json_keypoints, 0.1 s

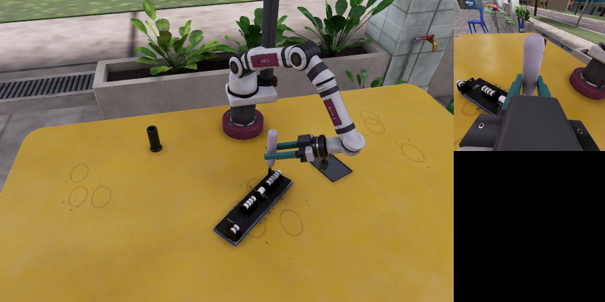R 334 11 157, -39 -86 -34, -91 41 0, 30. Camera 1053 -237 860, -73 11 -68, 18 98 -2
{"arm": {"points": [380.9, 113.8, 197.4, 356.8, 0.6, 157.0, 311.5, 21.3, 156.9]}}

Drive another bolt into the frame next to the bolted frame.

{"arm": {"points": [380.5, 113.8, 195.8, 343.2, 6.8, 155.1, 325.0, 15.1, 154.9]}}
